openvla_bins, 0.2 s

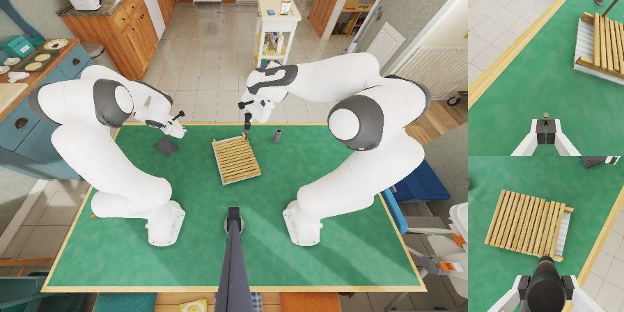R 81 -217 861, -41 64 65, -50 -75 43, 36. L -323 -170 1007, 64 22 74, 48 64 -60, 2. Head 0 60. Camera 1656, 0 -50 -87

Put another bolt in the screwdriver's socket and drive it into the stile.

128 128 128 128 128 128 84 160 118 122 147 158 123 0 128 128
